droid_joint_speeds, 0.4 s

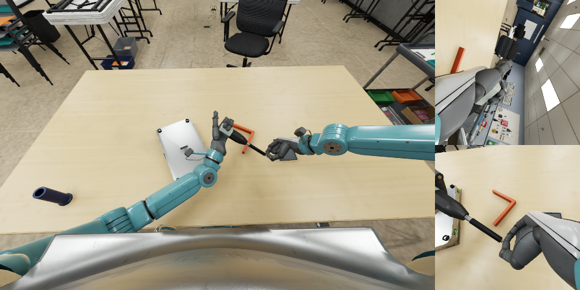R joints 89 63 -123 112 73 -21 83, 399 -195 851, -29 68 -67, 87 -11 -49, 0, tips 18 39 106, 19 51 108, 7 45 63. L joints 22 8 -58 82 60 35 109, 485 -62 991, 36 -51 78, -87 13 49, 0, tips 66 -94 80, 22 -38 74, 5 -36 72. Torso joints 327. Base. Head -1 58. Camera 131 -1 1369, 53 -1 -85, -2 -100 0

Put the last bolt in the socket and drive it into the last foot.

[-0.11, -0.07, 0.22, -0.30, 1.29, -0.32, -1.18, 1.00, 0.000, 0.000, 0.000, 0.000, 0.000, 0.000, 0.000, 0.000, 0.000, -0.01, 0.00, 0.03, 0.05, 0.02, -0.04, -0.04, 1.00, 0.000, 0.000, 0.000, 0.000, 0.000, 0.000, 0.000, 0.002, -0.002, -0.010, 0.000, 0.000, 0.000, 0.00, 0.00]
